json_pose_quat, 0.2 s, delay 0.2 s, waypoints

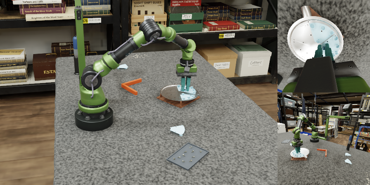R 473 143 820, 0 -1 -100, 99 -15 0, 13. Camera -90 -1337 1534, 19 88 -43, 98 -21 1
{"arm": {"position": [0.473, 0.143, 0.820], "rotation": [0.002, 0.757, 0.654, -0.002], "gripper": 0.013}}

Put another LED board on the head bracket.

{"arm": {"position": [0.472, 0.142, 0.813], "gripper": 0.011}}
